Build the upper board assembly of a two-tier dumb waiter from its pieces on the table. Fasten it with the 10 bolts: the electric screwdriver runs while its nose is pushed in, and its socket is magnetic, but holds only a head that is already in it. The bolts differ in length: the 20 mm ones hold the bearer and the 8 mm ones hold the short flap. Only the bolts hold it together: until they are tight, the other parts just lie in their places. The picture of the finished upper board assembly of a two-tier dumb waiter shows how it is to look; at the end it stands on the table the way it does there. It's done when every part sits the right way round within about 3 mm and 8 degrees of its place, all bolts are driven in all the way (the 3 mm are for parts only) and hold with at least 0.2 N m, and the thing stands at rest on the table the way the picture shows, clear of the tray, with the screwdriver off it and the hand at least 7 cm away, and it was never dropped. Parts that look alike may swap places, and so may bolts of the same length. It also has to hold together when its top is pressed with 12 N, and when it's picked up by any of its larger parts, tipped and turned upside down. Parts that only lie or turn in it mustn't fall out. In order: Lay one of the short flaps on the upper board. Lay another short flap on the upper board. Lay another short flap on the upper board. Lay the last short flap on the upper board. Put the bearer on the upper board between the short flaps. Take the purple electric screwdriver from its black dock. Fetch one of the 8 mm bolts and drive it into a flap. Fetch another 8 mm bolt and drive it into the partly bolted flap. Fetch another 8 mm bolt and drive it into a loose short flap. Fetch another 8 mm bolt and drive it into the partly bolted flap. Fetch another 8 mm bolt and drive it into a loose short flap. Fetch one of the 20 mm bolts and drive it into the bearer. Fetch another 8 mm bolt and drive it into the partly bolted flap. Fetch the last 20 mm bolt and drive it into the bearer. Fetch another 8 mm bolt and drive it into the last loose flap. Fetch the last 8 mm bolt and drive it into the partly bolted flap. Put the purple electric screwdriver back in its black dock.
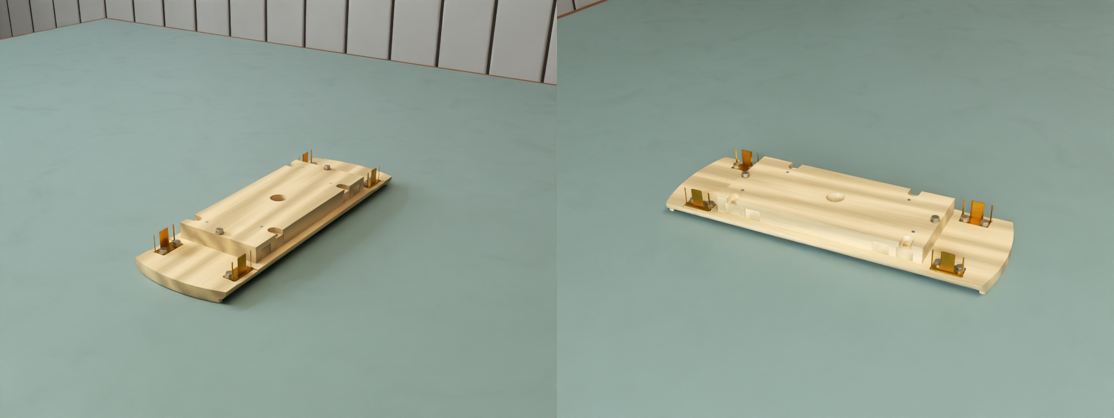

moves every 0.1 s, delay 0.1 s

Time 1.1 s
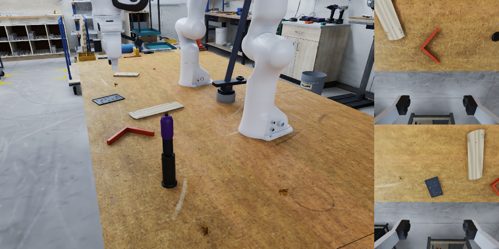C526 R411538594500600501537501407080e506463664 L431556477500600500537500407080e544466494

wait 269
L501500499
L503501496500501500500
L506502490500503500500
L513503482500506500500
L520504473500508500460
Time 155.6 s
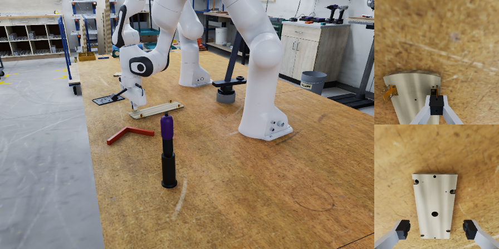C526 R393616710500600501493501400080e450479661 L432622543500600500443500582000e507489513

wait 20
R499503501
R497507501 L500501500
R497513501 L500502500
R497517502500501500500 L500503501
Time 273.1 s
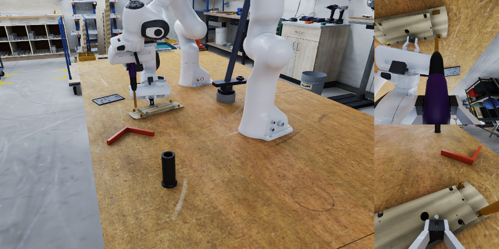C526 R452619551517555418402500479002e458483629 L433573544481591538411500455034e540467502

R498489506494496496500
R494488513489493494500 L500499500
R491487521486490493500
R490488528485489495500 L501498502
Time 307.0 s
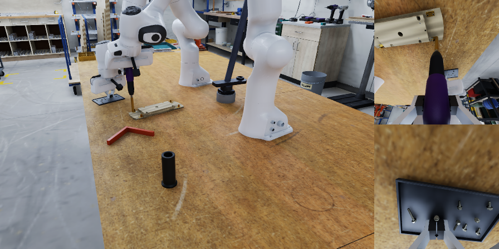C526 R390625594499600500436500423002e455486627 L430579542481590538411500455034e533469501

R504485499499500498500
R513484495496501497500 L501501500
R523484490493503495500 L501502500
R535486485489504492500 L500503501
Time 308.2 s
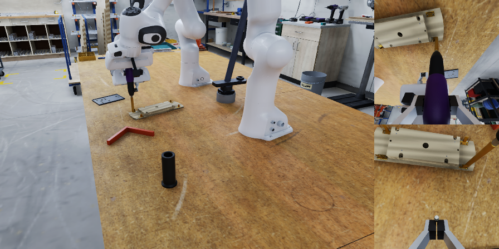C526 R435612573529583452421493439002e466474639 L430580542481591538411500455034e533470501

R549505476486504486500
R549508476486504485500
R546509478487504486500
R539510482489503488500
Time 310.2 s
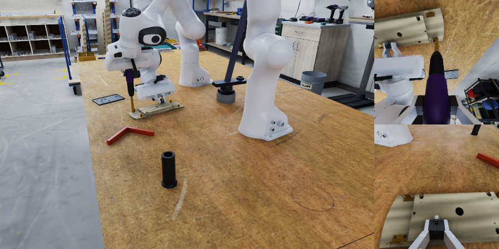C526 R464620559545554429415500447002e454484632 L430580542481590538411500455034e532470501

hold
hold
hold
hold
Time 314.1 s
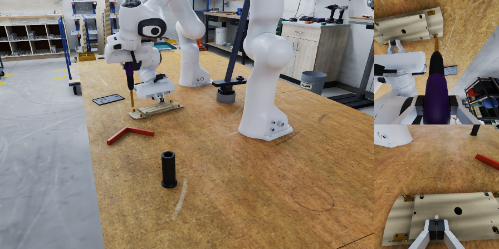C526 R463618560544554428415499448002e456481634 L431572542481591538411500455034e538468502

R476488510490505494500
R470489514487506492500 L500498501
R468489515486506492500 L502496504
R472490514487506493500 L504493509
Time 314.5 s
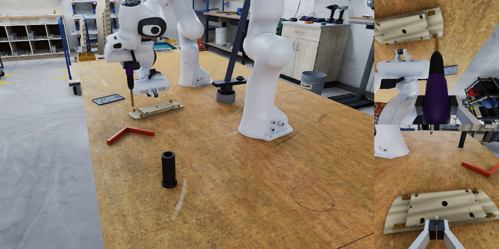C526 R453612564542539418411499454002e451482642 L431572542481590538411500455034e539467502

R482493510491504495500 L507488516
R491496505495502497500 L512483524
R497498502 L516479532
R499500501 L519477536
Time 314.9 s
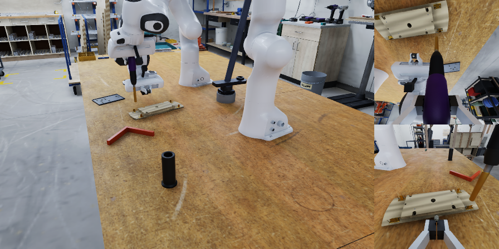C526 R446610568540527412409500459002e448484645 L435566550481590538411500455034e545466504

L520477535
L519480531501501501500
L516486524
L512492518501500500500
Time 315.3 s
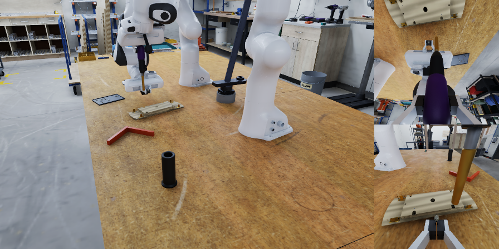C526 R446610568540527412409500459002e448484645 L443557564480590538410499455034e553464507

L507498511
L503503505
L501504502
hold
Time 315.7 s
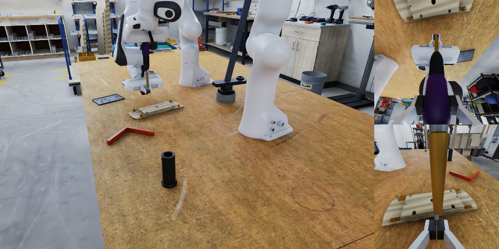C526 R446610568540527412409500459002e448484645 L446557568480590539411500455034e554464507

L500500500
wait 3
R500499500
hold
hold
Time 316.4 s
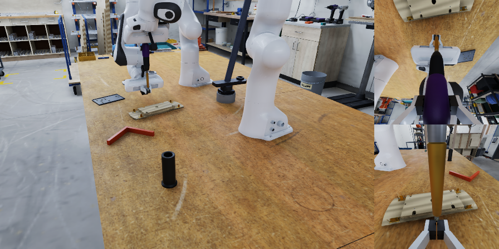C526 R446609568540527412409500459002e448483645 L446558569480590539411500455034e553464507

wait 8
L500500500
L500501500
L500503500
L500503500
L500503500
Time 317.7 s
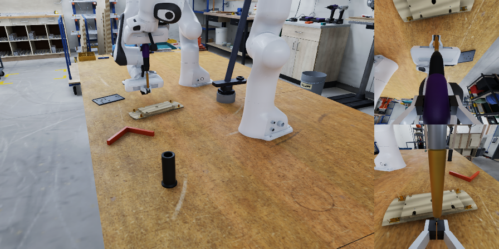C526 R446609568540527412409500459002e448483645 L446559569480590539411500455034e553464507

L500502500
L500502500
L500501501
R500500500 L500502501
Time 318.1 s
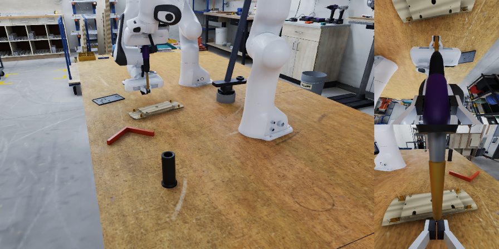C526 R446610568540527412409500459002e448483645 L446560569480590539411500455034e552465507

hold
R500499500499500500500
hold
hold
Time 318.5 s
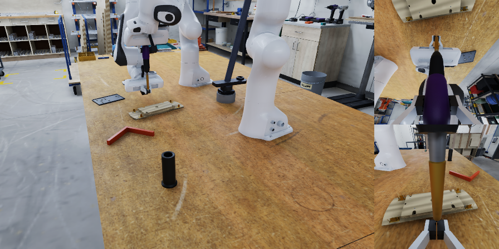C526 R446610568540526412409500459002e447484645 L446560569480590539411500455034e552465507

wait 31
L500502500
L500504501
L500505501
L500506502
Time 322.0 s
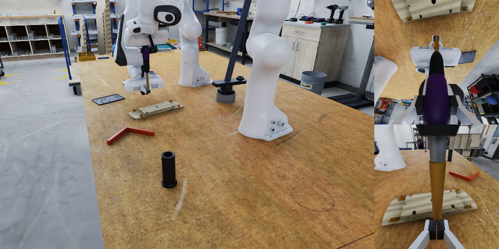C526 R446610568539526412409500459002e447484645 L446561569480590539411499455034e551465507

L500506501
L501505501
hold
L500503500
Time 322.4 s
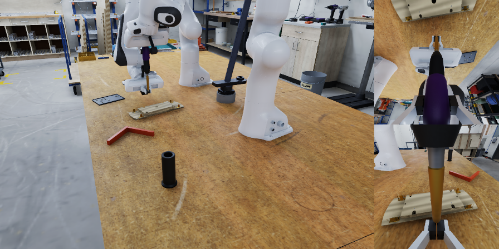C526 R446610568539526412409500459002e447484645 L446561569480590538411499455034e551465507

hold
hold
L500501500
L501499500
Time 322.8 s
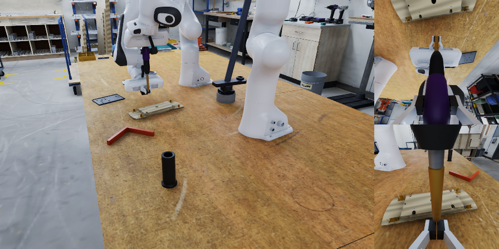C526 R446610568539526412409500459002e447484645 L446561569480590539411499455034e551465507

R500499500 L501498500
L500499499
hold
hold
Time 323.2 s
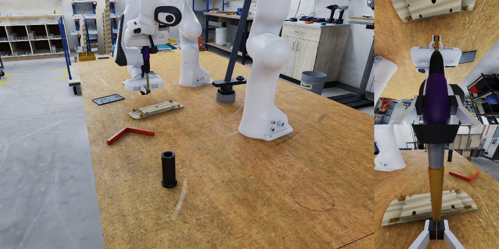C526 R446610568540526412409500459002e447484645 L446561569480590539410499455034e551465507

L500499500
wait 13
L500500500499500499500
hold
hold
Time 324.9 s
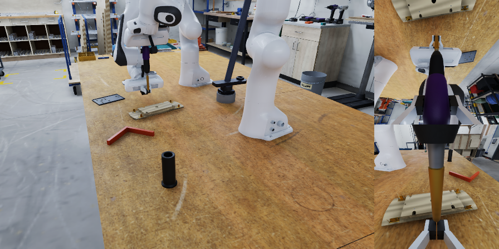C526 R446610568540526412409500459002e447484645 L446561569480590539411500455034e551465507

L501499499
hold
hold
hold
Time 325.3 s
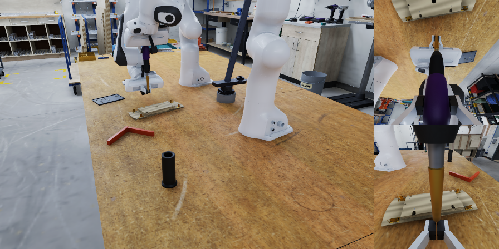C526 R446610568540526412409500459002e447484645 L446561569480590539411499455034e551465507

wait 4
R500500500500500500514
R500500500500500500512
hold
hold
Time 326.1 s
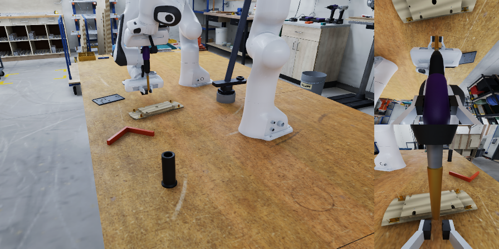C526 R446610568540526412409500459015e447484645 L446561569481590538411500455034e551465507

hold
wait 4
R499500502
R498500504
R495500509 L500498500
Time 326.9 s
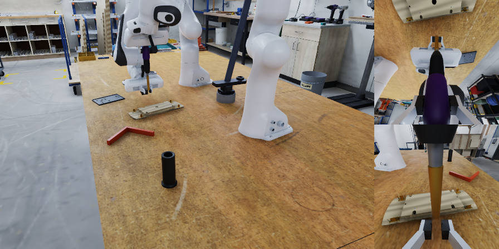C526 R446610569540526412409500459014e447484646 L446561569481590538411500455034e551465507

R494500513 L500497499
R492499516500500501500 L499498492
R491498515500499504500 L499501484
R489498513499497510500 L498506474
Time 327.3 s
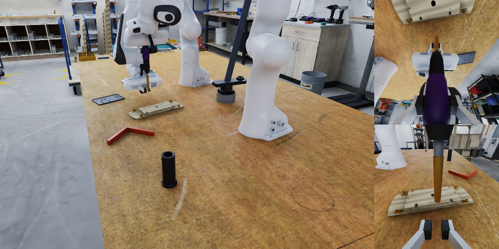C526 R443609575539527412409497459014e448482649 L446561566481590538411500455034e552464507

R488498510499494517497 L496510467
R486497506499491526507 L496514461
R484496502498488532500 L497514459
R483495501498486534500 L498515456
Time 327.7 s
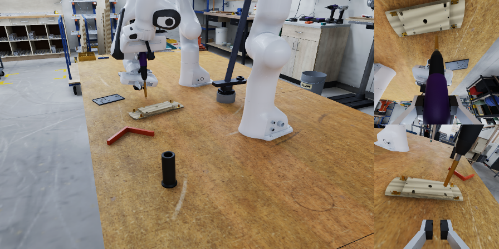C526 R437608578539539416422465448011e453478649 L444566550481590539410500456034e552464505

R483495502499485534500 L497516455
R483495502499483534500 L498515462
R483498502499481533500 L498511473
R484501501500481531500 L499506483
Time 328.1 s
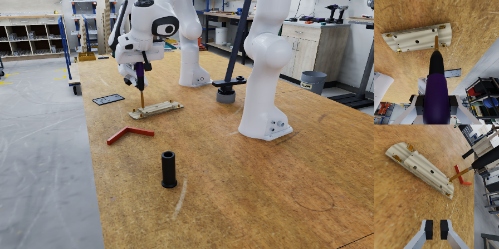C526 R429606579535556425465433434011e460475648 L443573534481590539410500456034e549465503

R485503500500481529500 L500503491
R484504501500479528500 L500501496
R483506501501477528500
R482506501501475528500
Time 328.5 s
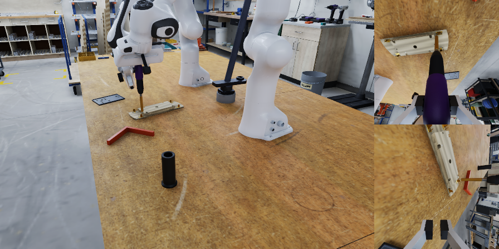C526 R422608580530570435519429432011e460475646 L443574531481590538411500455034e549465502

R483506501502474527500
R483505501502473526500
R484505500502472525500
R484506501503472523500
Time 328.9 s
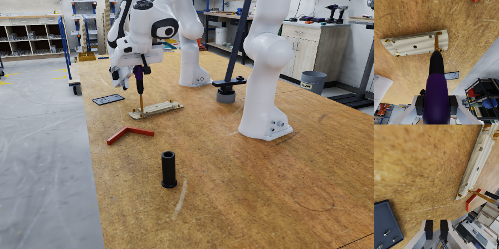C526 R413610580523584450574452454011e459476644 L443574531481590538411500455034e549465502

R484506502504473521500
R484506503504471519500
R484507502505469519500
R483507502506468518500
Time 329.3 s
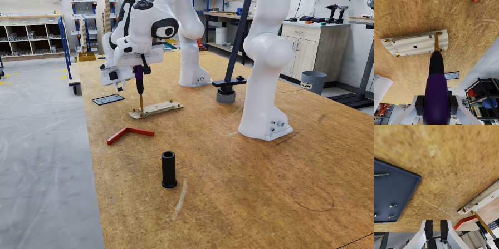C526 R407613581517592464596476486011e457478641 L443574531481590538411500455034e549465502

R484507501506467517500
R483506502507467516500
R484507503507466514500
R483507504508466512500
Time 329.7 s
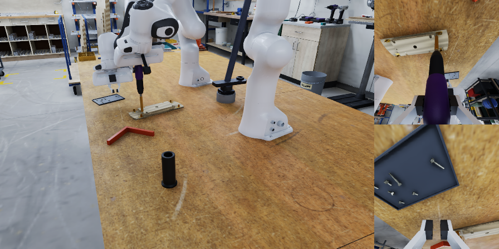C526 R400615582510598480593498536011e456480638 L443574531481590538411500455034e549465502

R483507503509466511500
R485506502509469509500
R486506502508474507500e499507488
R489507503506480504500
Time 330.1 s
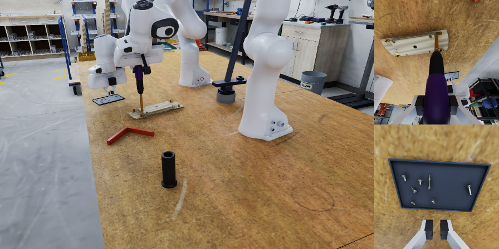C526 R392618583502600496566501575011e454484633 L443574531481590538411500455034e549465502

R493508502504486503500
R495507502502493502500
R499505501
R499502501
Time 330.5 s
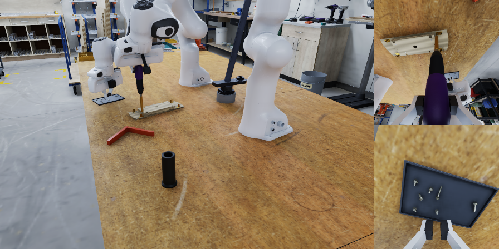C526 R390621584500600500555500584011e452486631 L443574531481590538411500455034e549465502

hold
hold
hold
hold
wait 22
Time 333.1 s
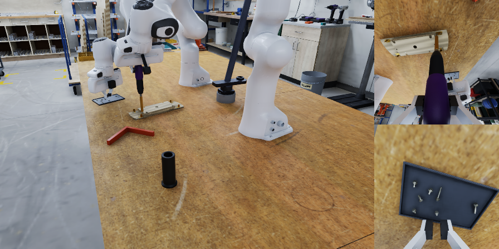C526 R390621584500600500556500583011e452486631 L443574531481590538411500455034e549465502

hold
hold
hold
hold
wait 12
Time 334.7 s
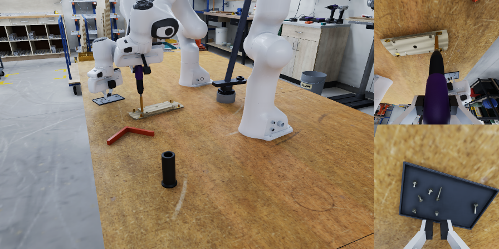C526 R390621584500600500556500583011e452486631 L443574531481590538411500455034e549465502

hold
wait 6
R500501500
R501504500 L500501500
R501506500 L499503500
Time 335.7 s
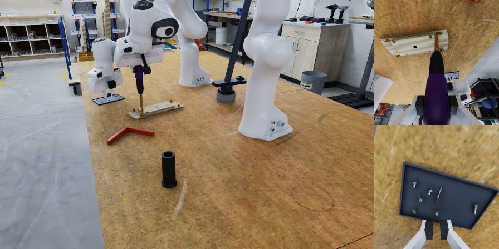C526 R390622584500600500556500583011e452486631 L442574531481590538411500455034e549465502

R501508499 L499504501
R500508499 L499504501
R500507500 L500504500
R499505500 L500504499
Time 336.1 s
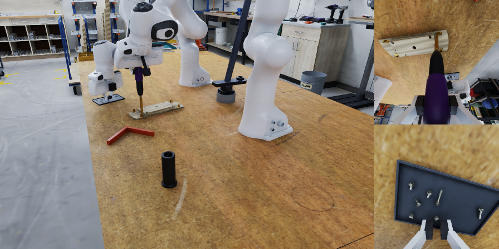C526 R391625584500600500556500583011e451488630 L442576532481590538411500455034e547465502

R500504501
R500503501 L500501499
R500502500 L500501499
L500501499
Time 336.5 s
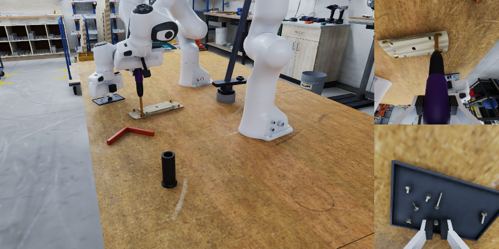C526 R391627584500600500556500583011e450489629 L442577531481590538411500455034e546465502

R500501500 L500500499
R500501500 L501500499
L502501500
R500500499500500500496 L501500501
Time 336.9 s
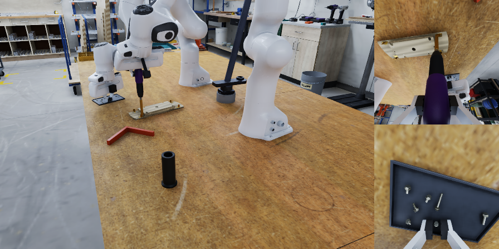C526 R391627584500600500556500583011e450489629 L442578531480590538411499455034e546465502

L499501502500500500500
L498501501
L498500500
L499499498
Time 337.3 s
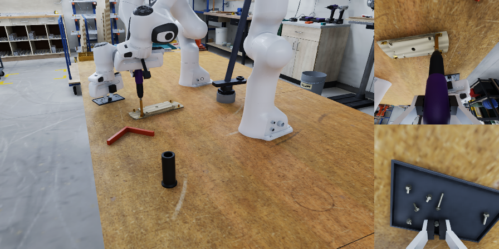C526 R391627584500600500556500583007e450489629 L442578532480590538411500455034e545466502

R500500501500500500497 L501500499
hold
R500498500
R500496499
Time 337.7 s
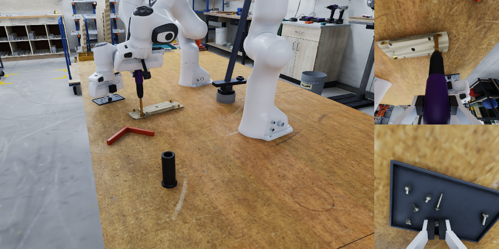C526 R391627584500600500556500583006e450489629 L442578531480590538411499455034e545465502

R500494500
R501494502
R500496508
R501500513
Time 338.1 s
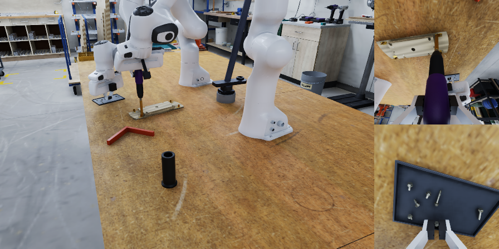C526 R391624585500600500555500583006e451487631 L442578531480590538411499455034e545465502

R501502511
R500503504
R499504501
R500504501
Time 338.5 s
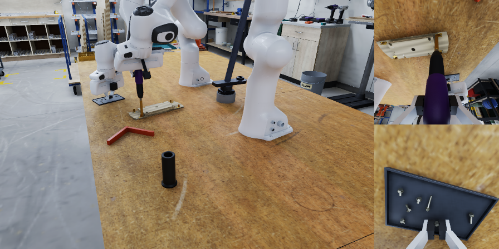C526 R391626588500600500556500583006e450487632 L442578531480590538411499455034e545465502

R500502500
R500502500
hold
R500501500
